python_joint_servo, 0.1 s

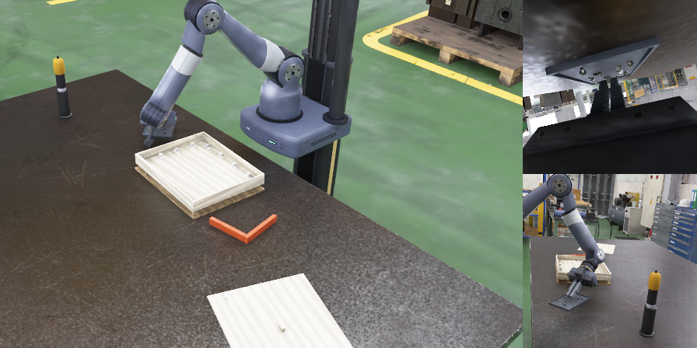R joints 12 59 86 -49 78 -31, 391 -237 27, -55 -64 -54, 76 -65 0, 6. Torso joints 430. Base. Camera 1514 1369 1062, -60 -59 -54, -73 68 5
arm.servo_j([0.208, 1.023, 1.508, -0.850, 1.362, -0.542])
arm.gripper.move(0.006)
torso.move(0.430)
base.move(0.000, 0.000, 0.000)

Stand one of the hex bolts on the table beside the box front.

arm.servo_j([0.217, 0.969, 1.506, -0.796, 1.336, -0.583])
arm.gripper.move(0.004)
